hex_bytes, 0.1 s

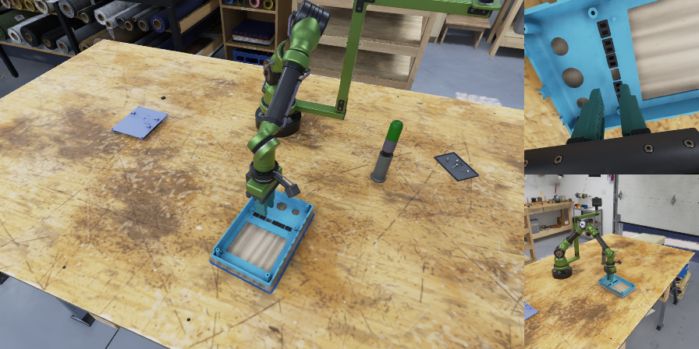R -2 665 529, 1 100 1, -53 1 -84, 23. Camera 1481, -1 72 70, 100 2 0

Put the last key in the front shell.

6F27C57FB8027E8890C24
